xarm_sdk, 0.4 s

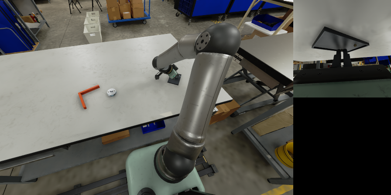R 519 -236 20, 7 -74 -67, 100 8 1, 6. Base. Camera 4 131 548, 58 -15 -80, -25 -97 0
arm.set_servo_cartesian([519.4, -235.5, 19.8, 179.5, 47.8, 94.5])
arm.set_gripper_position(47)
base.move(0.0, 0.0, 0.0)

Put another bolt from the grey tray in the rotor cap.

arm.set_servo_cartesian([519.1, -236.4, 39.2, 179.5, 47.8, 94.4])
arm.set_gripper_position(0)
base.move(0.1, 0.2, 0.0)
